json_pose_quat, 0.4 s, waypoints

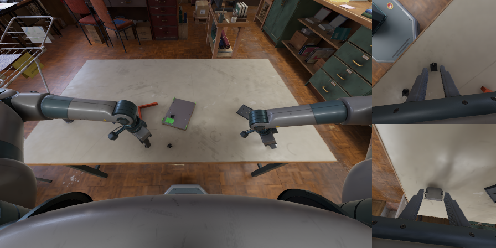R 411 -466 32, -2 -64 -77, 100 -3 0, 53. L 405 211 40, 0 -1 -100, 59 81 0, 31. Base. Head -1 56. Camera 125 -1 646, 55 0 -84, -1 -100 0
{"right": {"position": [0.411, -0.466, 0.032], "rotation": [0.238, 0.674, 0.655, -0.244], "gripper": 0.053}, "left": {"position": [0.405, 0.211, 0.040], "rotation": [0.001, 0.311, 0.951, -0.002], "gripper": 0.031}, "base": [0.000, 0.000, 0.000], "head": [-0.009, 0.986]}

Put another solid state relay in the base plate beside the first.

{"left": {"position": [0.404, 0.211, 0.027], "rotation": [0.002, 0.313, 0.950, -0.002]}, "head": [-0.011, 0.986]}
